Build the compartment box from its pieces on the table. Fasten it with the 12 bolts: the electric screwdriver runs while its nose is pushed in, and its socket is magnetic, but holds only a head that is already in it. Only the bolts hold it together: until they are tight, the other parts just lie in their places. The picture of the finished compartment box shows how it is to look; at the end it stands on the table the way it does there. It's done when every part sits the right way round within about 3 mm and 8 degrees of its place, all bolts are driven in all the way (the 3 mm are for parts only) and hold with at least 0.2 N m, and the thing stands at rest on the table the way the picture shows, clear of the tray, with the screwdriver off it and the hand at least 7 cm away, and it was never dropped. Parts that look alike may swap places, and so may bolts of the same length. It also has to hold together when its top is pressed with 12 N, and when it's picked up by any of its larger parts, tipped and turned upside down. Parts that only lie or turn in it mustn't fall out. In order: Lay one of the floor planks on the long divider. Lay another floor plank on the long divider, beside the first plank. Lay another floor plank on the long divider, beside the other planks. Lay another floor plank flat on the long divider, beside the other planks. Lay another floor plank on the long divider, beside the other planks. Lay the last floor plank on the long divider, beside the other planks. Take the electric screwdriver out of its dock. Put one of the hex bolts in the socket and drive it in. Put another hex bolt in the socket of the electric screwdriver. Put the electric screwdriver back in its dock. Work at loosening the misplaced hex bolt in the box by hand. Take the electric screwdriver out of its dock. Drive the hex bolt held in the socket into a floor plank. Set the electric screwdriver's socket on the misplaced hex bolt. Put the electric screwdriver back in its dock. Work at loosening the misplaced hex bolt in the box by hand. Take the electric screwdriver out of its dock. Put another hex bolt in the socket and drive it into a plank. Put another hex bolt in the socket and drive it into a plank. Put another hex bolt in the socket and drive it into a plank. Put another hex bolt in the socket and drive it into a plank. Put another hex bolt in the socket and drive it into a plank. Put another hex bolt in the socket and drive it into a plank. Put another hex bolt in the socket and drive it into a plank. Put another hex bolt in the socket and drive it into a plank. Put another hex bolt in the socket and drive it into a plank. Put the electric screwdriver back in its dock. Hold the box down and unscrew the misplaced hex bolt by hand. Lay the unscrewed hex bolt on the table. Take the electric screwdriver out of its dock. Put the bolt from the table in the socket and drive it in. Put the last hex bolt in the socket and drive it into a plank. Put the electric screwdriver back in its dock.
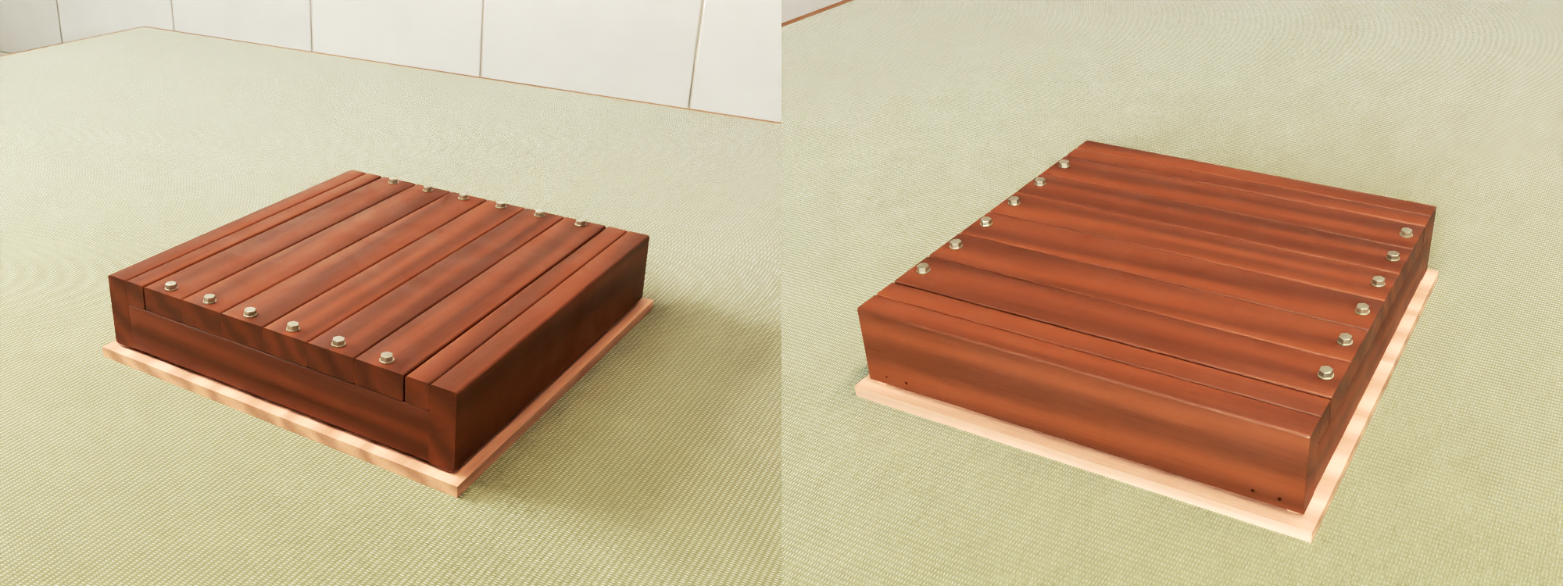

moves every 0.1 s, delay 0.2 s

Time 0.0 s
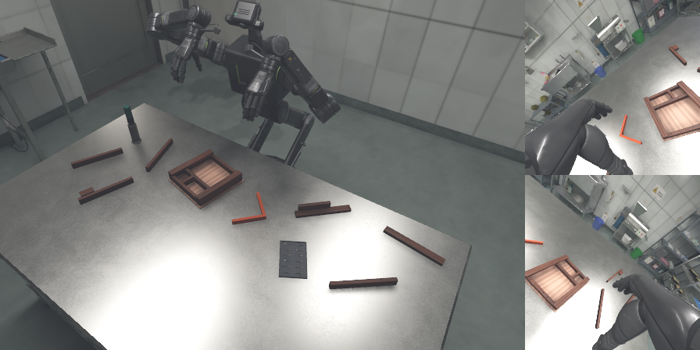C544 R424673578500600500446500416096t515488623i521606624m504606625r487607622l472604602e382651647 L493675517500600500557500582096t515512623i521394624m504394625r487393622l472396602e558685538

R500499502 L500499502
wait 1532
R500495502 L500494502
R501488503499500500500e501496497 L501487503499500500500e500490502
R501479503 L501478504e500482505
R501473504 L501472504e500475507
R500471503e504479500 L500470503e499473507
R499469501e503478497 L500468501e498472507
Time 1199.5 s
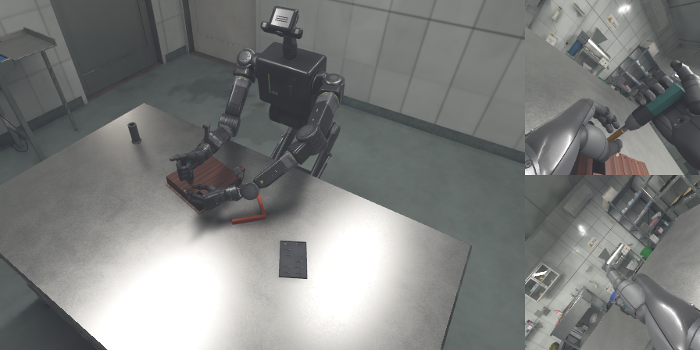C544 R435713468522499402402496478000t565595579i522544570m505542569r488542569l471545570e459744591 L433744482416514552553502585017t514469625i524438625m506437626r490459566l479461560e546707516

R503498503500490499500e473494509
R503499503500490500500e472492508
R504498503500490500500
R504498503500490500500
R504498503500490500500
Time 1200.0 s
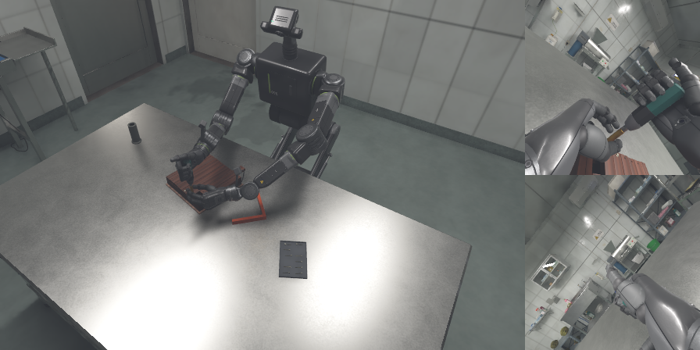C544 R437713468534499406406497466000t565595579i522544570m505542569r488542569l471545570e449742595 L433744482416514552553502585017t514469625i524438625m506437626r490459566l479461560e546707516

R504498503500490500500
R503498503500490500500
R503498503500491500500
R501498503l500500499
R501498502500498500500
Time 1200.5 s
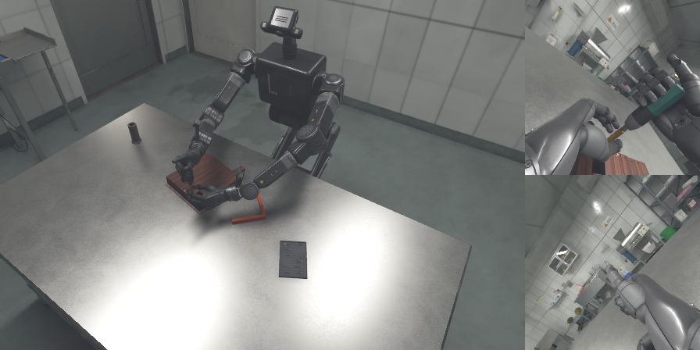C544 R439713469550499413413496450000t565595579i522544570m505542569r488542569l471545570e438737598 L433744482416514552553502585017t514469625i524438625m506437626r490459566l479461560e546707516

R501498502
hold
hold
Lt501493500i500505500m500506500
hold
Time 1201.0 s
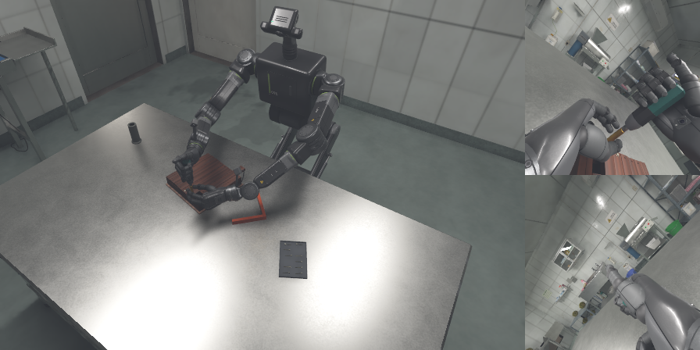C544 R440713470553498415415497447000t565595579i522544570m505542569r488542569l471545570e435735599 L433744482416514552553502585017t514469625i524438625m506437626r490459566l479461560e546707515

Lt500493500i500505500m500506500
Lt500499499i500505500m500506499
R501499501 Lm500501499
Lt501491497i499502499m500503498r500500499
Lt501485496i499503498m500504498r500500497l500500498
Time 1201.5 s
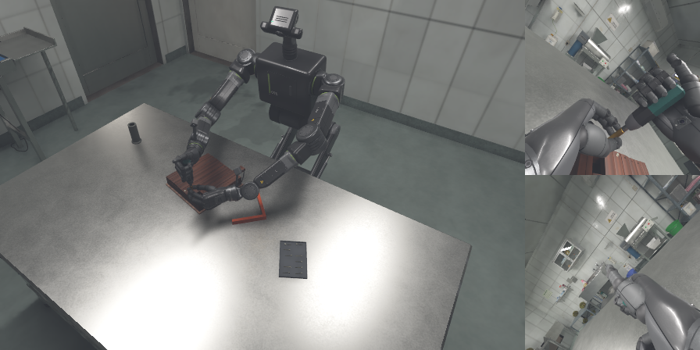C544 R440713470554498416416497447000t565595579i522544570m505542569r488542569l471545570e435735599 L433744481416514552553502585008t515466625i524443626m506443626r490459566l479461560e546707515

Lt501485496i499504498m500505498l501500497
Li499505498r500500497
Lm499506497r500500497l501499497
Lr500500497
Lr500500497l500500498
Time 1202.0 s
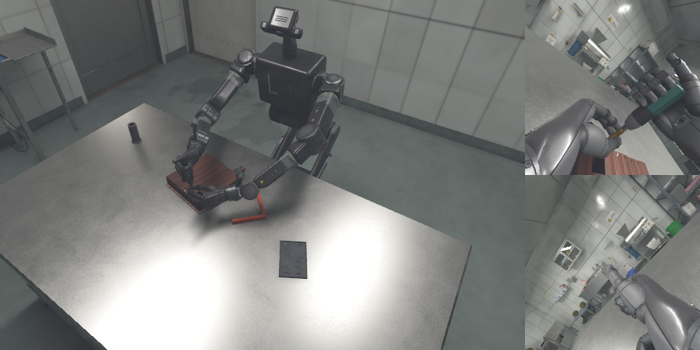C544 R440713470554498416416496446000t565595579i522544570m505542569r488542569l471545570e435735599 L433744482416514552553502585007t515464625i524443625m507443626r490459563l479461557e546707516

Lr500500497l500500498
Lt502487496l500500498
Lr500499497l500499498
hold
Ll500499499
Lt502486496r499499499l500499499
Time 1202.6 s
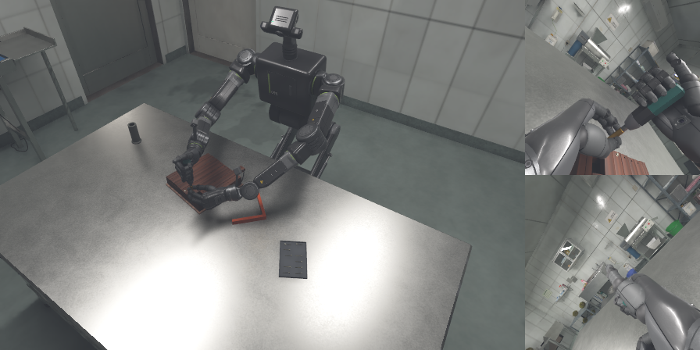C544 R440713470554498416416497446000t565595579i522544569m505542569r488542569l471545570e435735599 L433744482416514552553502585007t515464625i524443625m506443625r490459557l479460552e546707516

L501499501500499500500t502483495i498507498m500507497
L501498502500497500500r500498499
L502498502500496500500t502483494
L501499501500496500500i499507497m499508496
L501499501500497500500
L501499501500497500500
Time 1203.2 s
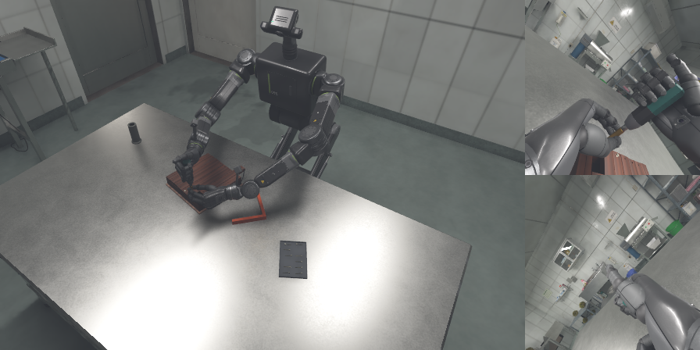C544 R440713470554498416416497446000t565595579i522544569m505542569r488542569l471545570e435735599 L433744482414514549550502587006t515464625i523443626m507443626r490457556l478458551e548707515

L501499502500496500500
L501498502500496500500e505504500
L501498502500496500500
L501498502500496500500
L501499502500496500500
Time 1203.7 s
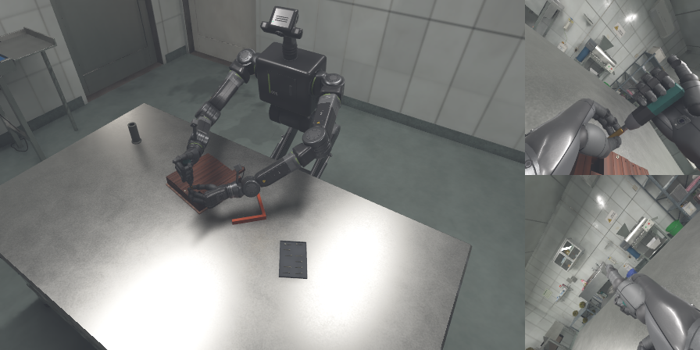C544 R440713470554498416416497446000t565595579i522544569m505542569r488542569l471545570e435735599 L433744482411514544545502589006t515464625i524443625m506443625r490457556l478458551e551710514

L500499501500496500500
L500499501500496501500
L501499502500496501500m499508497
L501499502500496500500
L502499502500497500500
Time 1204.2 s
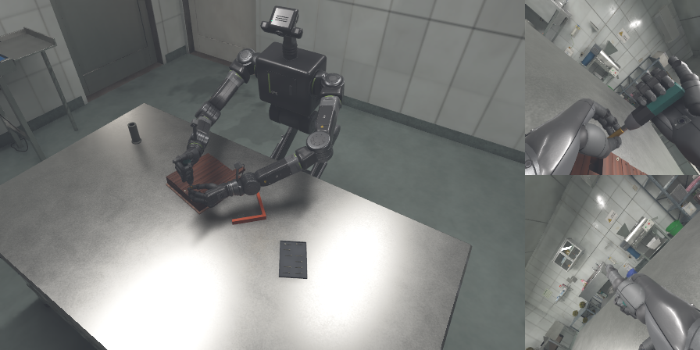C544 R440713470554498416416496446000t565595579i522544569m505542569r488542569l471545570e435735599 L433744482408514538538502592006t515464625i524444625m506443625r490457556l478458551e555716515

L502498501499498500500
hold
hold
hold
hold
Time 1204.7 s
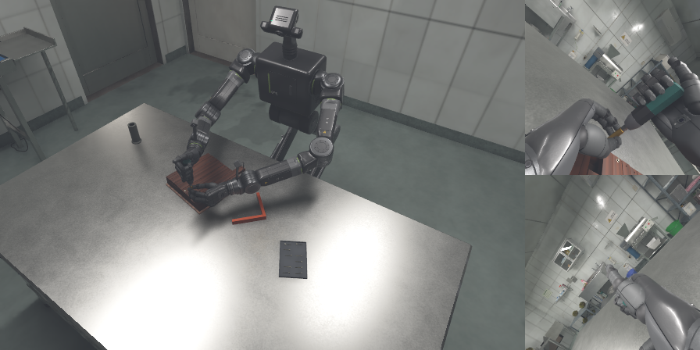C544 R440713470554498416416497446000t565595579i522544569m505542569r488542569l471545570e435735599 L433744482407514534535503594006t515464625i524443625m506443626r490457556l478458551e557724517

L500498503
L497497506500499501500e498524511
L500498504500497500500e498542521
L503499502500497500500m500508496e497542524
L507499498500496500500t501488496i499507497m500509495
L506499498500496500500
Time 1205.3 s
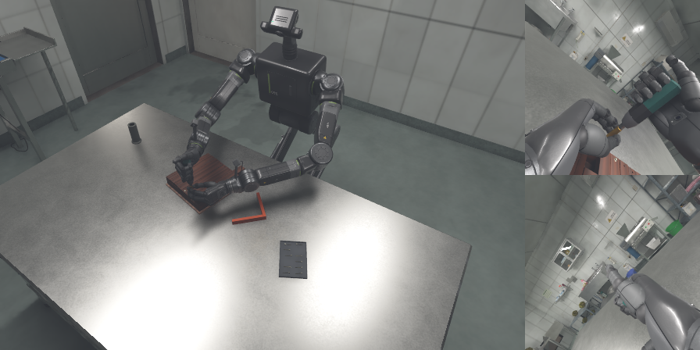C544 R440713470554499416416497447000t565595579i522544569m505542569r488542569l471545570e435735599 L432744483406514532533502594002t516461624i524444625m506443626r490457556l478458551e557733521

Rr500500497 L506499498500495500500t500491497
Rt494504500i500500495 L504498499500495501500t500487495i499503499m499504498
Rt498501500 L504498499500495501500i499502500
L505498499500496500500
Rm500501497 L505499499500496500500e498507507
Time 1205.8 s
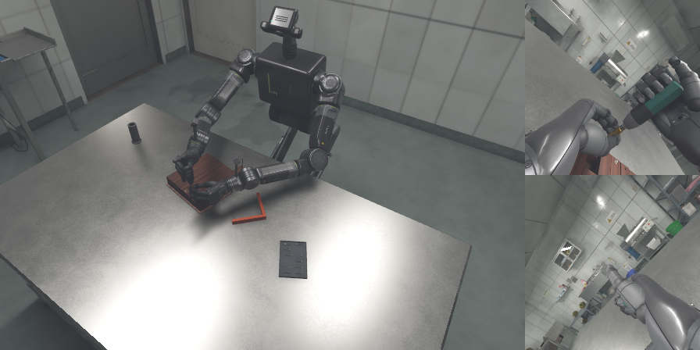C544 R440713470553498415416496447000t565595579i522544570m505542569r488542569l471545569e435735599 L433744483404514525526503597000t516459624i523447624m506446624r490457556l479458551e554746531

L504499499500496500500
L503498499500496500500
L503498499500496500500
L504498499500496501500
L504498499500496501500
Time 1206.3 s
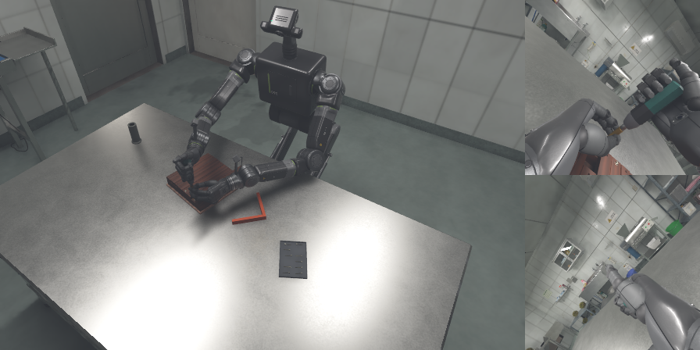C544 R440713470554498416416497447000t565595579i522544570m505542569r488542569l471545569e435735599 L433744483403515519520502598000t516460624i523446625m506445625r490457556l479458551e551751537

L503498499500496500500
L504498499500497500500
hold
L503498498
Li499504498
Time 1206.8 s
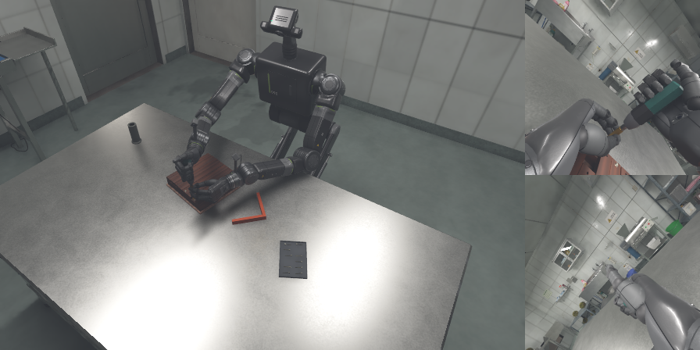C544 R440713470554498416416497447000t565595579i522544569m505542569r488542569l471545569e435735599 L433744483402514514514502599000t516460624i523446625m506445625r490457556l479458551e548755543

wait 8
Lt500487495
hold
Lm500505498
hold
hold
hold
hold
Li500503499
hold
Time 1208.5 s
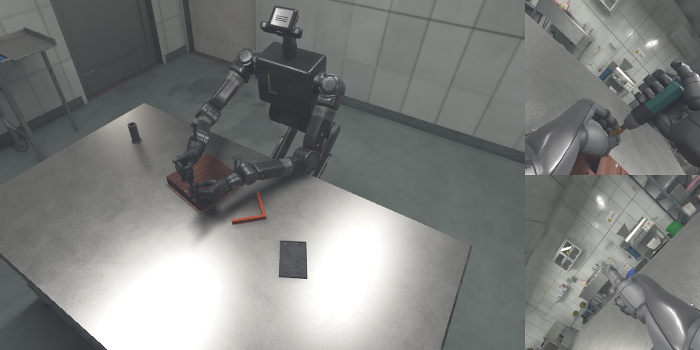C544 R440713470554498416416497447000t565595579i522544569m505542569r488542569l471545569e435735599 L433744483402514514514502599000t516460624i523446624m506446625r490457556l479458551e548755543

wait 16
Lm500504498
Lt500494498i499502499m500502499
Lt500501500i500499500m499500500
Lm500499500
Lt500500499i500498500m500498500
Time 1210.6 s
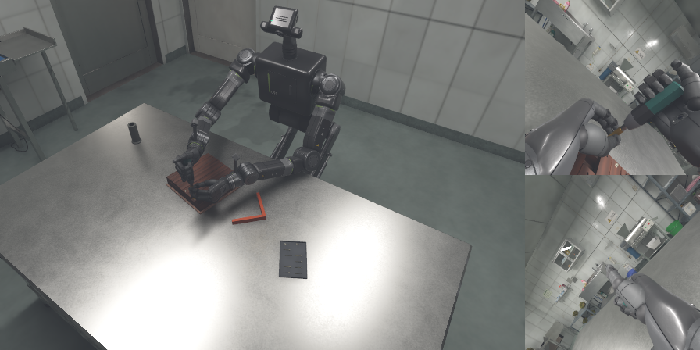C544 R440713470554498416416497447000t565595579i522544569m505542569r488542568l471545569e435735599 L433744483402514513514502599000t516461624i523446624m506445625r490457556l479458551e548755543

Lt500500499i500497500m500497500
Lt500501499i500496500m500496500
Lt500507500i501491501m500492500r500501502l500502502
Lt500508500r500502506l500502505
Li500495501m500495500l500501506
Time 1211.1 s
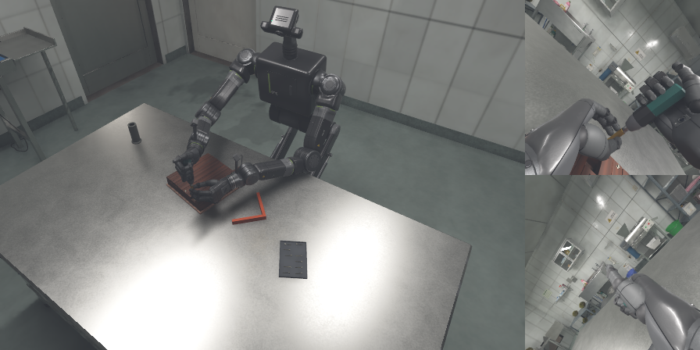C544 R440713470554498416416497446000t565595579i522544569m505542569r488542568l471545569e435735599 L434744482402514513514502599009t516466624i523442624m506441625r490457556l479458551e548755543

Lt499502500r500501506l500501505
Lr500501505l500501503
Ll500500502
Lt500499500l500500501
hold
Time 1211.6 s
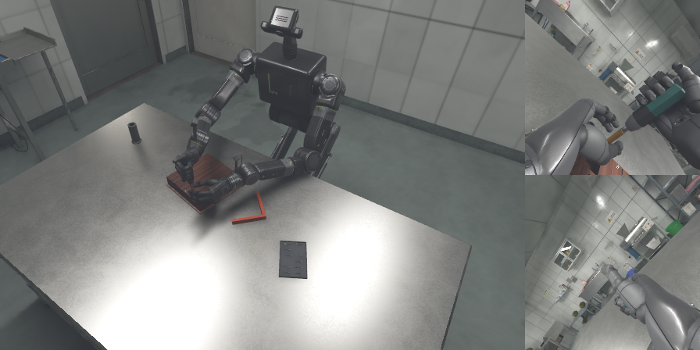C544 R440713470554498416416497447000t565595579i522544569m505542569r488542568l471545569e435735599 L434744482402514513514502599023t515472624i524435625m506435625r490459564l479461558e548755543

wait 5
L502499501t500502500i500498500m501498500
L506498501
L510498500i500498500
L514497499m500499500
L516496498
L518496498
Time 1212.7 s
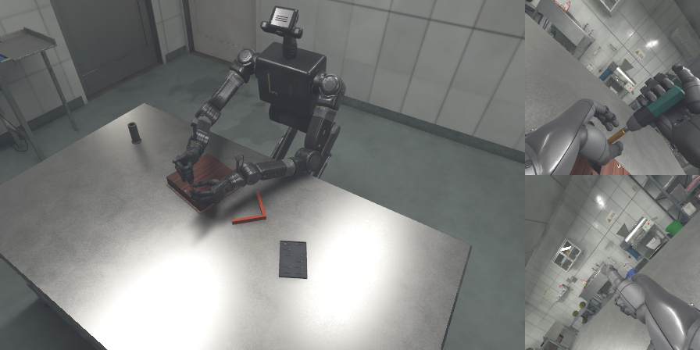C544 R440713470554498416416497447000t565595579i522544569m505542569r488542568l471545569e435735599 L436744482402514513514502599025t515473624i524433626m507433625r490459565l479461559e550756543

L516496498500502500500
L513497497499506499500
L510499494499508499500
L507500494499509499500
L505501494500508498500
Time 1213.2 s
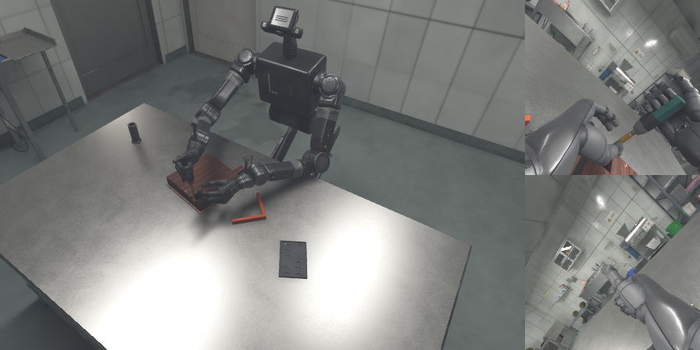C544 R440713470554498416416497447000t565595579i522544569m505542569r488542568l471545569e435735599 L444743481402514517517502598026t515473624i524433626m507432625r490459565l479461559e559755538

L503500496500508498500
L501501497499508498500e509468475
L503501493499506498500e505472481
L505502490500507497500e497486491
L505500490500510498500e489498500
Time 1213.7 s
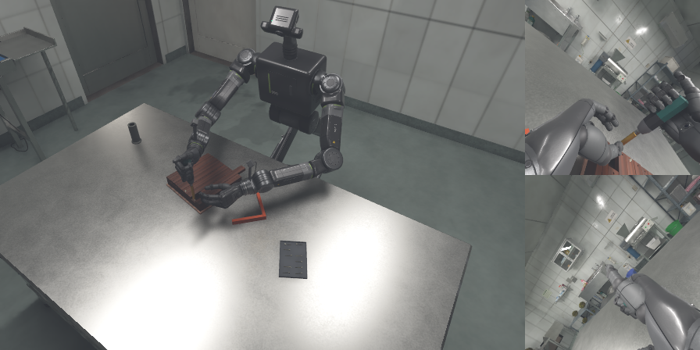C544 R440713470553499416416497447000t565595579i522544569m505542569r488542568l471545569e435735599 L446744478406517530531503595026t515473624i524433626m507432625r490459565l479461559e567740524

L502501494499511499500
L502504495499510499500
L501508497499507499500
L500509500
L500509501
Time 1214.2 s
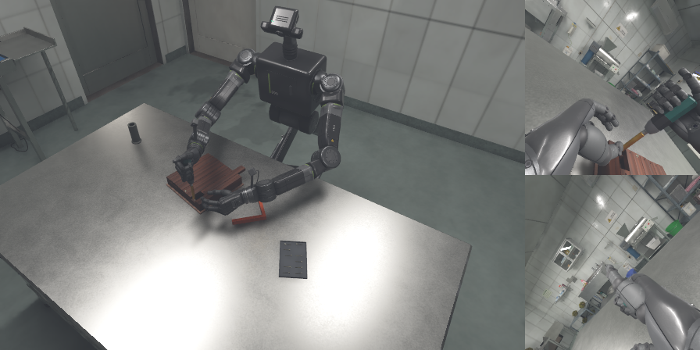C544 R440713470554499416416497447000t565595579i522544569m505542569r488542568l471545569e435735599 L448746474413521544546502589026t515473624i524433626m507432625r490459565l479461559e563737523

L501507501500500500500
L500504501
L500502501
hold
hold
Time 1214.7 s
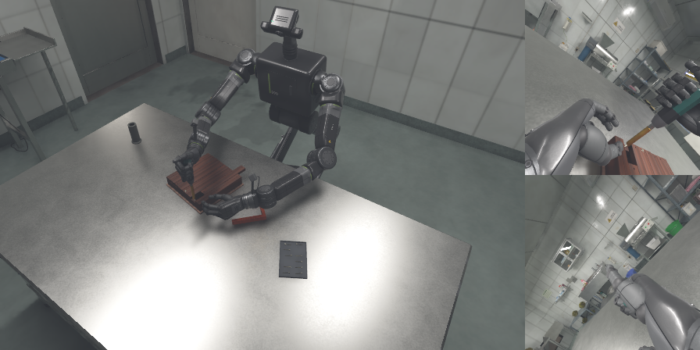C544 R440713470554499416416497447000t565595579i522544569m505542569r488542568l471545569e435735599 L448750473414521547548502587026t515473624i524433626m507432625r490459565l479461559e560739524

L500498502
hold
hold
hold
hold
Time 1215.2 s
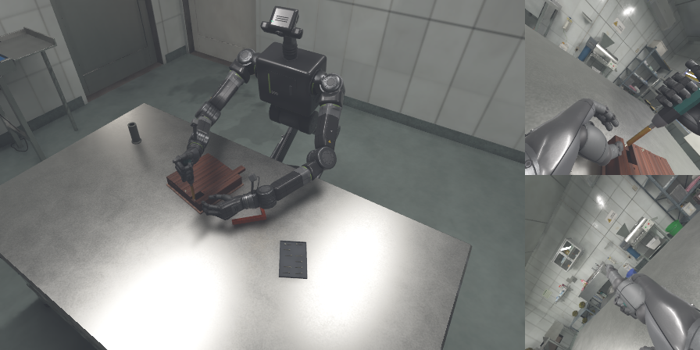C544 R440713470554499416416497447000t565595579i522544569m505542569r488542568l471545569e435735599 L448751473414521547548502587026t515473624i524433626m507432625r490459565l479461559e560739524

hold
hold
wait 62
R500496502
R500489502
R500485502e494490498
